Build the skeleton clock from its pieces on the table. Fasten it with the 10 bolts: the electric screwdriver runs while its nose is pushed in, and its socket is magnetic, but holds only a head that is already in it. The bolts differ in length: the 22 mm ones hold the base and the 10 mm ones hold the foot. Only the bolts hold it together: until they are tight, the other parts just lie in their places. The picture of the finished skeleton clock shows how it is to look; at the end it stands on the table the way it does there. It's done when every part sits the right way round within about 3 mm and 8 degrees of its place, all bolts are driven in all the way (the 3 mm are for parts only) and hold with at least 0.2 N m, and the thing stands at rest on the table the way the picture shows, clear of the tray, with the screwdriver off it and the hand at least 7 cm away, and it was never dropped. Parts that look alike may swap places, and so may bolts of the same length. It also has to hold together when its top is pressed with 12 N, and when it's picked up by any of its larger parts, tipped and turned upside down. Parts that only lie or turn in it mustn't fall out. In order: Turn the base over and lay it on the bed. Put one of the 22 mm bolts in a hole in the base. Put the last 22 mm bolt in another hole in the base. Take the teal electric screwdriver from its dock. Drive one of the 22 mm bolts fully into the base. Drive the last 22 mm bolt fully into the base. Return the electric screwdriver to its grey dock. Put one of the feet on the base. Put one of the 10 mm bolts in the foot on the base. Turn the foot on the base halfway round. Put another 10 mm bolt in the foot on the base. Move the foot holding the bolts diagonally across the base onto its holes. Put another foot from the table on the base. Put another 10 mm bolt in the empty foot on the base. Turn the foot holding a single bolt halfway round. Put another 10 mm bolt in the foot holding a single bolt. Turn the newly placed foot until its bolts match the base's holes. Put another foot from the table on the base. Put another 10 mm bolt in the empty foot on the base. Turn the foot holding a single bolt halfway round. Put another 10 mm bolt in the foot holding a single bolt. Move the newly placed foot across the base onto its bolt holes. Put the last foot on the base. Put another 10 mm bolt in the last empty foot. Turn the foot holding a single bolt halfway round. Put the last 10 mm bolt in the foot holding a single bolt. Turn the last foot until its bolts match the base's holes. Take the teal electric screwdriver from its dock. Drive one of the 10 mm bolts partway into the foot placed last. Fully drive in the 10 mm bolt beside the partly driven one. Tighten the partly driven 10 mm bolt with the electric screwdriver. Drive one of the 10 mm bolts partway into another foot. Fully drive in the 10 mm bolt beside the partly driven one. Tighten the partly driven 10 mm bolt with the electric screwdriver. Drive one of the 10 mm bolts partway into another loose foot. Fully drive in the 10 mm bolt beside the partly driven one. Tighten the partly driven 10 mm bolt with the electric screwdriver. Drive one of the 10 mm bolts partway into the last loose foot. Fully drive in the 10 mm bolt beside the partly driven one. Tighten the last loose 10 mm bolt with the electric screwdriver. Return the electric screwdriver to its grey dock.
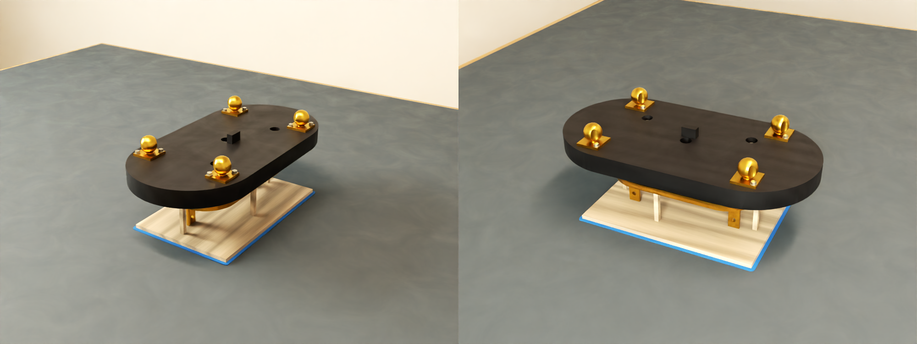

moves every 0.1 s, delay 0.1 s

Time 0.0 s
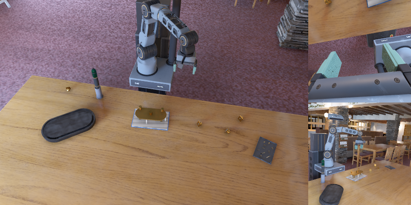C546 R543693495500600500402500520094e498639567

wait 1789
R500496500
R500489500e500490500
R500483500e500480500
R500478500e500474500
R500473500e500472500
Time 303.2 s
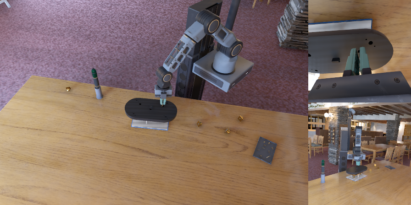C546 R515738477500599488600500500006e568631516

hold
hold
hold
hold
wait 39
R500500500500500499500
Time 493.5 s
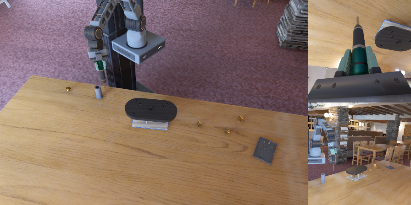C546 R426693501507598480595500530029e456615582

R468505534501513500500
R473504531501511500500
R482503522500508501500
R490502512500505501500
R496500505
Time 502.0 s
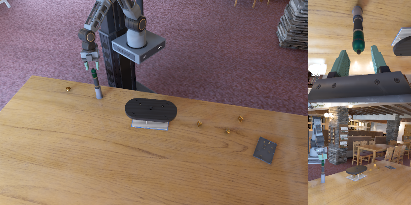C546 R410706517502598480600500508049e451614588

hold
hold
hold
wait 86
R499499500
R496495498501499500500
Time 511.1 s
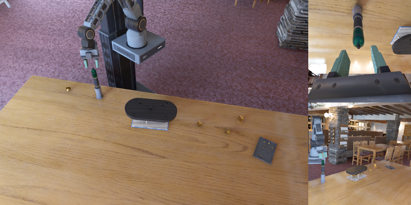C546 R410704517502598480600500509049e452614589

R489492496502498500503
R477491494504497501500
R467494493506497502496
R460506494507497503500
R457519496508497503494
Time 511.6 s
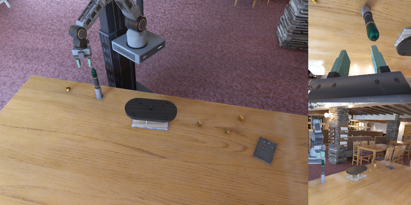C546 R399700515501599487599501513052e447617585

R456528500509497503500
R457533503509497503496
R460537506509497502500
R463541508508498502500
R468544509507498502500
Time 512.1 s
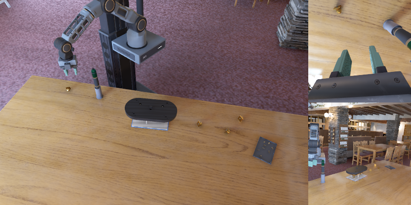C546 R375718516498600504598501519042e431633573

R471546511507497502496
R473547511507497501500
R475547513506498501500
R477547515506498501500
R480544515506498501500
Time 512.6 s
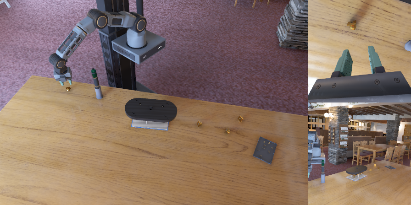C546 R360743523496598517597500523038e419654567

R487537512504499501500
R493527508501499501503
R497518505
R499510503500500500500
R500504501
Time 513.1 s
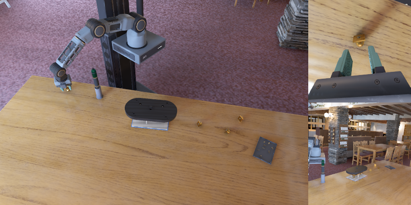C546 R355759528495597522597499525038e413668566

R500501500500500500503
R500500499500500501495
hold
R501499500500500500500
R500499501500500500505
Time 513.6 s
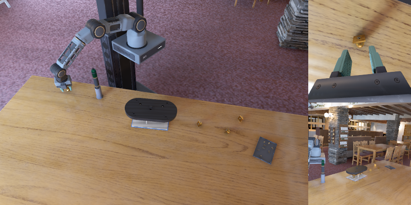C546 R355760528494597522597500525038e413669566

R500500500
hold
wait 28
R500502501
R501505502
R501509503
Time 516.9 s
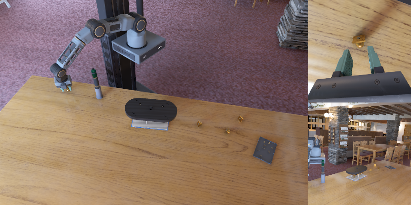C546 R355760528494597522597500525036e413669566

R501512503
R500511503
R500509502
R500505501
R500502500
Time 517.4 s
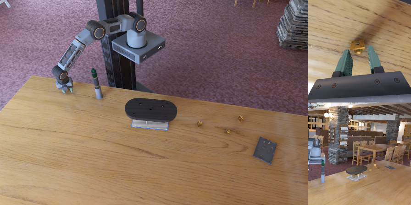C546 R355765530494597523597500525036e412672566

hold
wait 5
R500501501
R500502501
R500503501
R500504501
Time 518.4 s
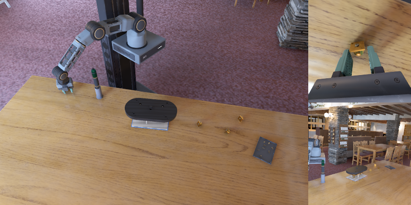C546 R355767530494597522597500525036e412672566

R500504501
R500503501
R500500500
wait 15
R500500500500500500496
hold
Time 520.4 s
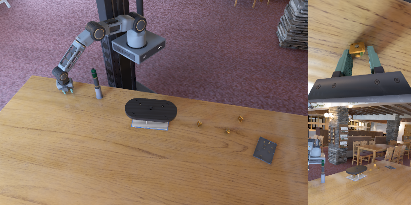C546 R355767530494597522597500525036e412673566

hold
R500500500500500500496
hold
R500500500500500500496
hold
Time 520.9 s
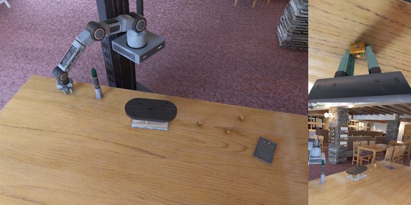C546 R355767530494597522597500525025e412673566

R500500500500500500496
hold
R500500500500500500496
hold
R500500500500500500496
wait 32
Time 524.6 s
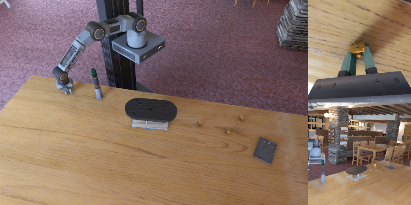C546 R355767530494597522597500525020e412673566

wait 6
R500497500
R500493500
R502486499500500499500
R504478498500499498500
R511469495499498496500
R521464492498497492500
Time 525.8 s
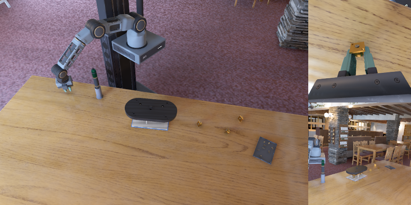C546 R356761530496597522597499526020e413668566

R529460489498496489500
R533458488498495488500
R534458488497495487500
R534458488496495487500
R532458489495494487500
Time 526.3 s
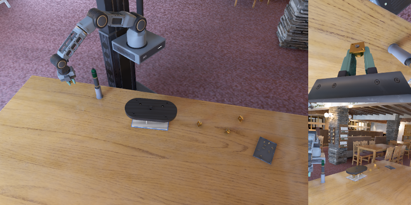C546 R371740524512598518592482534020e419652567

R532457489495493487500
R533458489495493487500
R533458489494492488500
R532457490493491488500
R532456490492491488500
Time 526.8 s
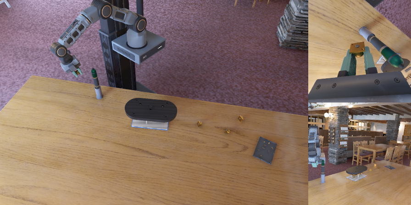C546 R389717518532594511581467548020e427639570

R533458489491491487500
R535461489490490487500
R541471486488489485500
R548484484485488483500
R553493482483489481500
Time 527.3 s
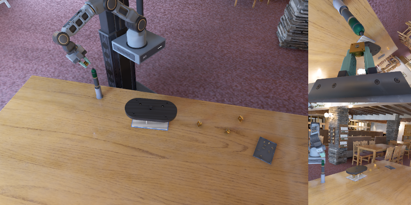C546 R408696511553585502561461569020e434630573

R553498481482492481500
R552497481480494482500
R553492482479495482500
R552492482478497483500
R550496482477500483500
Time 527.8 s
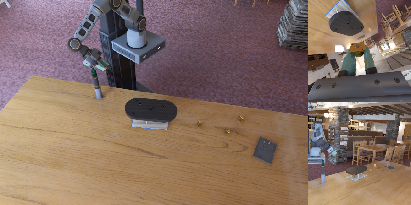C546 R438692501579560486537473589020e441627572

R550501481477504483500
R548505481478507483500
R546505480477511484500
R541505481477514486500
R529520487486513489500
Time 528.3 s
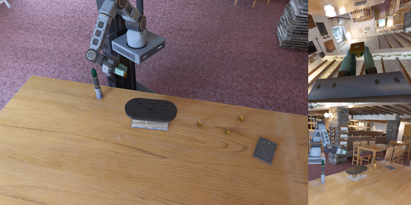C546 R465693490589522459541503591020e448627569

R517539493496510491500
R510550496501507492500
R509551498502506492500
R509549498501506494500
R507547498500506495500
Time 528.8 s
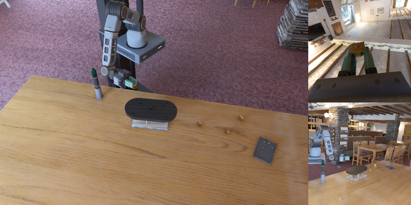C546 R475712486582501442558503582020e449639556

R503540499500505497500
R501531500
R501521501
R500512501
R500505500
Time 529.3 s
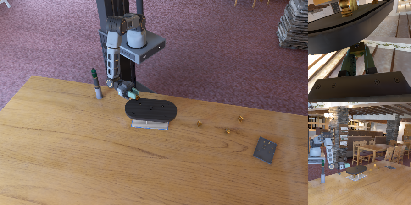C546 R477732485578498437563501578020e448655548

hold
R500500500
hold
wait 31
R500502500
R500505500
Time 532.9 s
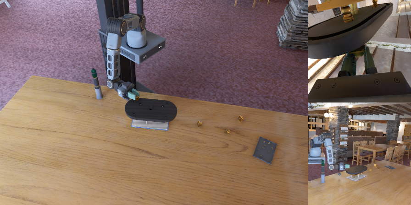C546 R477734485578498437563501578020e448656547

R500506501
R500506501
R499504500
hold
R500501500
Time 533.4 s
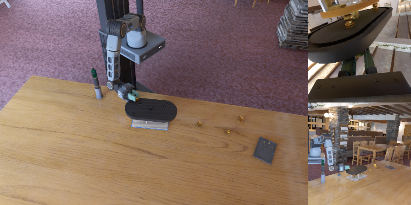C546 R477736485578498437563501578020e448658546

hold
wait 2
R500500500
R500501500
R500502500
R500502500
